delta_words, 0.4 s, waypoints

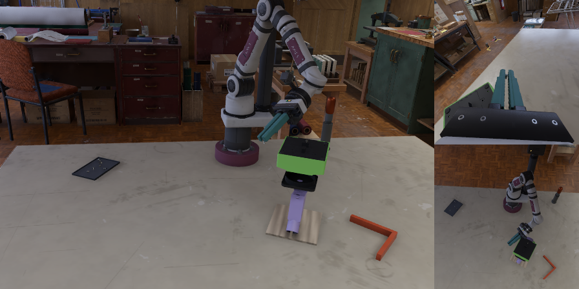R 136 399 968, -62 44 -65, -58 29 76, 6. Camera 674, 1 40 92, 100 -3 0

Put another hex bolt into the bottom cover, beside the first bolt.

R right 89 up 15 away 30 ccw 17 tipleft 15 close 6
